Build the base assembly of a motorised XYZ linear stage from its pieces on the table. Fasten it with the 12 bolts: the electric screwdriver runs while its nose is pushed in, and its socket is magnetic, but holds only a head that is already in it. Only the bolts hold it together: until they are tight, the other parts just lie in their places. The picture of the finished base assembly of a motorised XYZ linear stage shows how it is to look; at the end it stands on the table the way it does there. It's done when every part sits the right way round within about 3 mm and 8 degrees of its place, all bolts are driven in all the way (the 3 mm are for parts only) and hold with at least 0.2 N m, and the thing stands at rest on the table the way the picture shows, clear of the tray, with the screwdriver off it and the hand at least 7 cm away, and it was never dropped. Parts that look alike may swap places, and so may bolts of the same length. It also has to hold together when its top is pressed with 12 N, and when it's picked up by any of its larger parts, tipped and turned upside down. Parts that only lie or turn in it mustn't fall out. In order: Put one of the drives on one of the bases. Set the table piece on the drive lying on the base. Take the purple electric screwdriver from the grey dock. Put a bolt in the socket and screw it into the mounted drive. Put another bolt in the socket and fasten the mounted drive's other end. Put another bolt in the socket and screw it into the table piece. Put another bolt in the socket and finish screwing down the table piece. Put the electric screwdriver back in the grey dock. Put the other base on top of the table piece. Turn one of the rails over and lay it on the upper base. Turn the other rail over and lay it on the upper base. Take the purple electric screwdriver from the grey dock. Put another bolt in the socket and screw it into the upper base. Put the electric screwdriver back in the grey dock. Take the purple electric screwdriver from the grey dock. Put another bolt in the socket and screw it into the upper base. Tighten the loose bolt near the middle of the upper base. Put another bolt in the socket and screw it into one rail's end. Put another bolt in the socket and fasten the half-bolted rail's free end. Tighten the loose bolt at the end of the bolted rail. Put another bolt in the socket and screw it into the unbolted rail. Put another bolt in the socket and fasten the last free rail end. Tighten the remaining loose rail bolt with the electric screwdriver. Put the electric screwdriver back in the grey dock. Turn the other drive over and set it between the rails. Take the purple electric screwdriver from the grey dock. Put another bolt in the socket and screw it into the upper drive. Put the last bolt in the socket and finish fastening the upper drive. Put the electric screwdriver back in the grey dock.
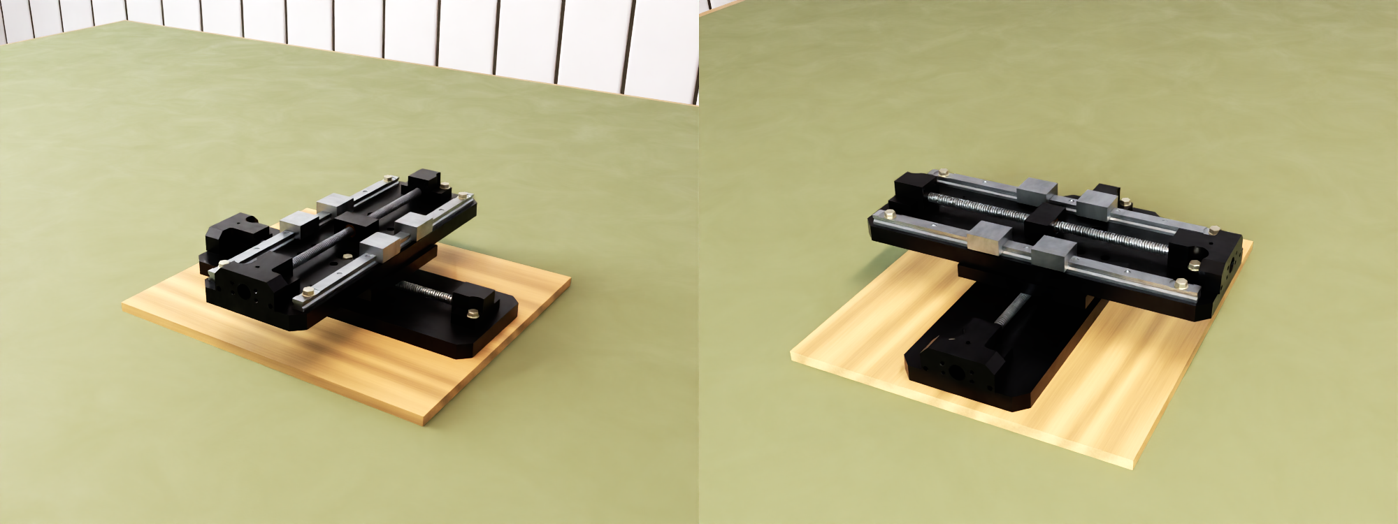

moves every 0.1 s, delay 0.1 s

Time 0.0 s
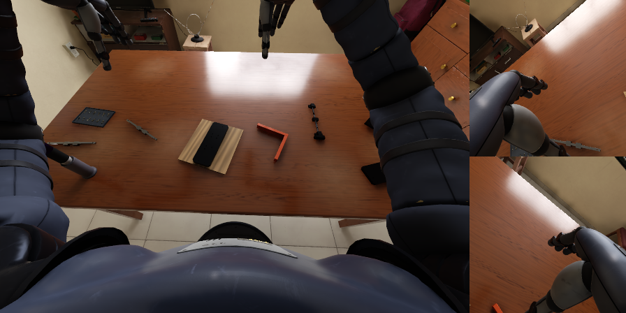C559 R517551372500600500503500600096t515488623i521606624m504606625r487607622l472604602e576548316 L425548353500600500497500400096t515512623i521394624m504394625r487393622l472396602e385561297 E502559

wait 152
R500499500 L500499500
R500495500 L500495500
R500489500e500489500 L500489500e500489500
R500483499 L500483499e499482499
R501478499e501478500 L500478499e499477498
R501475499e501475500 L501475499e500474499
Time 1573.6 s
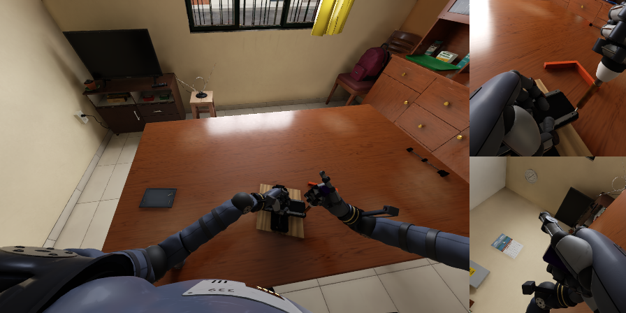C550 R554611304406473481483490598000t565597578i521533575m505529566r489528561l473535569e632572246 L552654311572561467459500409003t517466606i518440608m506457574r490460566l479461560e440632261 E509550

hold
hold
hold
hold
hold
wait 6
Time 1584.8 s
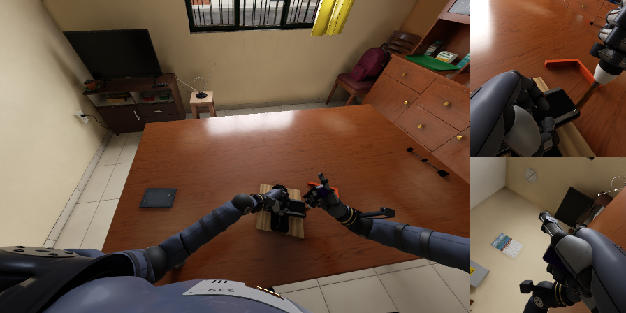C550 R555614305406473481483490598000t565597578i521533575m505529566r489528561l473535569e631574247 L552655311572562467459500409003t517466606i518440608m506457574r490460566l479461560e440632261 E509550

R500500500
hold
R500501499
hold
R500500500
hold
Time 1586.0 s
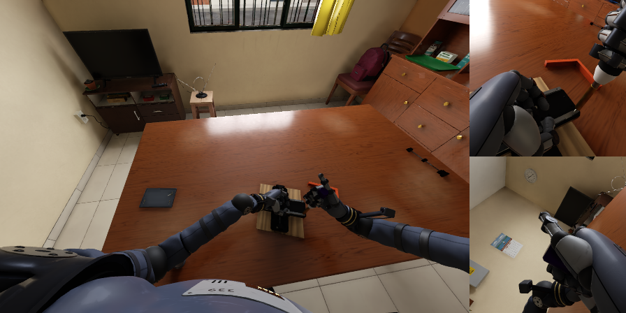C550 R555615305406473481483490598000t565597578i521533575m505529566r489528561l473535569e631574247 L552655311572562467459500409003t517466606i518440608m506457574r490460566l479461560e440632261 E509550

hold
R500501500
hold
hold
hold
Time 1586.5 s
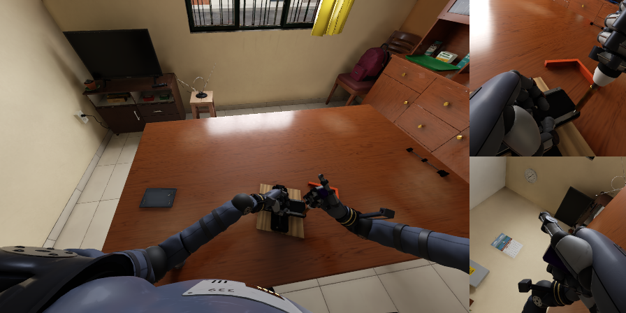C550 R555615304406473481483490598000t565597578i521533575m505529566r489528561l473535569e631574248 L552655311572562467459500409003t517466606i518440608m506457574r490460566l479461560e440632261 E509550

hold
hold
hold
hold
hold
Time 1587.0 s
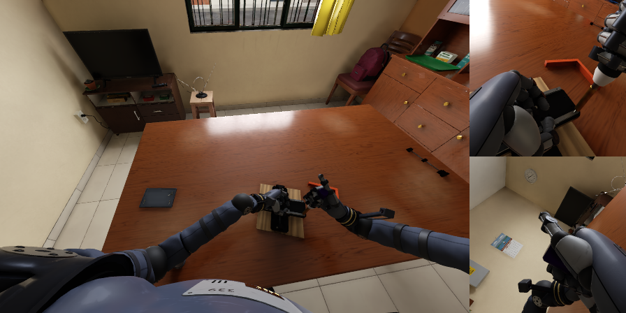C550 R555615304406473481483490598000t565597578i521533575m505529566r489528561l473535569e631574248 L552655311572562467459500409003t517466606i518440608m506457574r490460566l479461560e440632261 E509550

hold
hold
hold
hold
hold
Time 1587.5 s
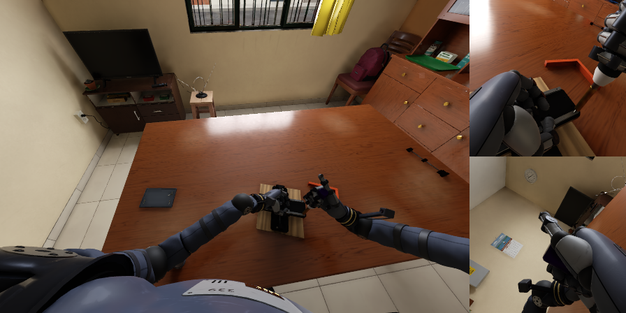C550 R555615304406473481483490598000t565597578i521533575m505529566r489528561l473535569e631574248 L552655311572562467459500409003t517466606i518440608m506457574r490460566l479461560e440632261 E509550

hold
hold
hold
hold
hold
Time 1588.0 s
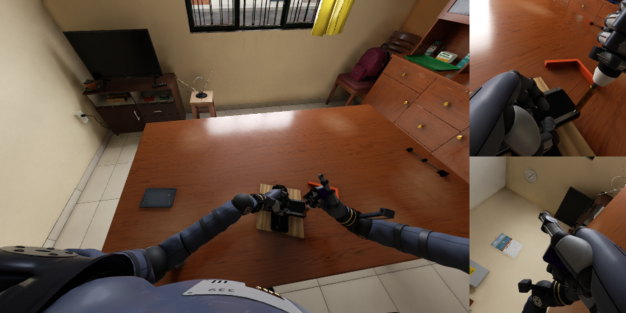C550 R555615304406473481483490598000t565597578i521533575m505529566r489528561l473535569e631574248 L552655311572562467459500409003t517466606i518440608m506457574r490460566l479461560e440632261 E509550

hold
hold
Rm500502494
hold
hold
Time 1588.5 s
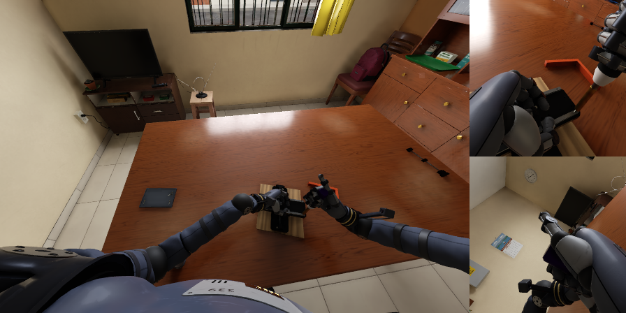C550 R555615304406473481483490598000t565597578i521533575m505529566r489528561l473535569e631574248 L552655311572562467459500409003t517466606i518440608m506457574r490460566l479461560e440632261 E509550

hold
hold
hold
hold
hold
